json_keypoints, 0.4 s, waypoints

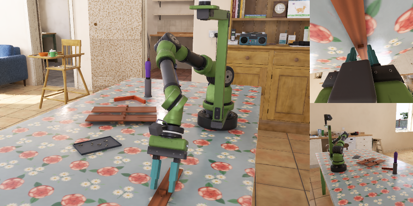R 44 602 28, -2 47 -88, -100 -4 0, 36. Camera -163 1224 426, 33 -90 -27, -94 -35 0
{"arm": {"points": [46.6, 545.5, 134.0, 72.1, 602.8, 27.9, 16.6, 600.3, 27.9]}}

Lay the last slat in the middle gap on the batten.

{"arm": {"points": [46.5, 545.4, 131.5, 54.2, 601.9, 25.4, 34.2, 601.1, 25.4]}}
